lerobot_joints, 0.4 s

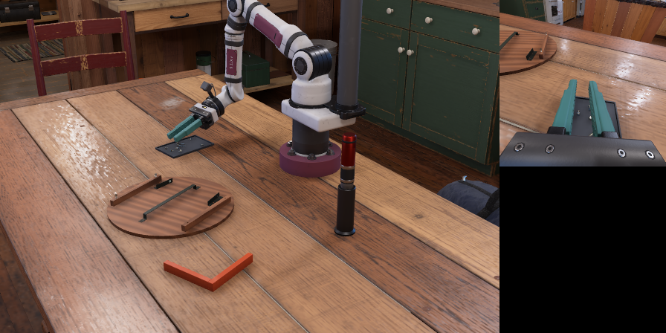R joints 79 61 114 60 86 -22, 286 -270 817, 92 23 -31, 25 -97 3, 19. Camera 964 1347 1509, -45 -79 -41, -86 50 -2
{"j1.pos": 79.4, "j2.pos": 61.2, "j3.pos": 113.9, "j4.pos": 60.0, "j5.pos": 86.1, "j6.pos": -21.6, "grip.pos": 24}

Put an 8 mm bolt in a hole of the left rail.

{"j1.pos": 82.9, "j2.pos": 63.1, "j3.pos": 117.8, "j4.pos": 66.7, "j5.pos": 80.6, "j6.pos": -23.9, "grip.pos": 24}
